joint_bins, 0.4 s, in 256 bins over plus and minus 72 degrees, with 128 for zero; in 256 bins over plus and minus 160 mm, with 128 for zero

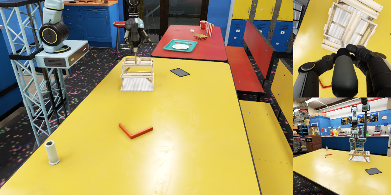R joints -3 11 10 124 -3 44 -11, 547 105 299, 1 0 -100, 90 43 1, 24, tips 0 -22 175, 30 18 177, 0 25 177, -30 105 172. Torso joints 511. Base. Camera 826 -1326 729, -12 86 -49, 99 14 -1

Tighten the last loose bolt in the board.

124 127 124 129 129 128 155 15 128 128 128 128 128 128 128 128 128 128 128 128 128 128 128 128
